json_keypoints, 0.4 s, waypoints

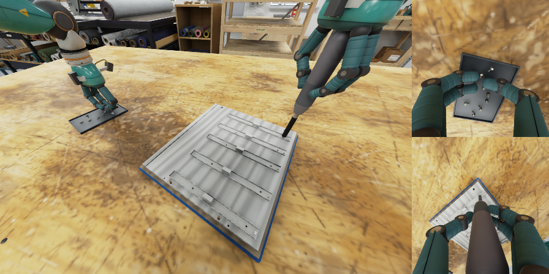R 491 -110 157, -3 1 -100, -83 -56 2, 21, tips 0 -18 143, 12 20 146, -12 19 146. L 491 454 8, 0 0 -100, -19 -98 0, 6, tips 0 12 129, 12 -11 130, -12 -11 131. Base. Head 15 45. Camera 187 21 276, 68 18 -71, 26 -97 0
{"right": {"points": [494.0, -111.3, 277.3, 507.6, -99.0, 157.0, 473.8, -122.0, 157.8], "thumb": [0.0, -18.3, 143.3], "index": [11.5, 20.2, 145.5], "middle": [-11.5, 19.2, 145.6]}, "left": {"points": [491.2, 453.8, 127.8, 488.6, 441.0, 7.8, 493.5, 466.5, 7.8], "thumb": [0.0, 12.2, 129.4], "index": [11.5, -10.5, 130.1], "middle": [-11.5, -11.2, 130.6]}, "base": [0.0, 0.0, 0.000], "head": [0.263, 0.786]}

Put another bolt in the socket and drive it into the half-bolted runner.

{"right": {"points": [487.2, -96.7, 348.1, 495.1, -88.1, 228.0, 473.5, -102.8, 228.3], "thumb": [0.0, 4.2, 132.5], "index": [11.5, -0.7, 136.5], "middle": [-11.5, 1.4, 138.8]}, "left": {"points": [490.7, 453.7, 121.8, 488.3, 440.8, 1.8, 493.3, 466.4, 1.8], "thumb": [0.0, 11.7, 129.4], "index": [11.5, -9.9, 130.1], "middle": [-11.5, -11.3, 130.5]}, "base": [0.0, 0.1, 0.000], "head": [0.261, 0.785]}
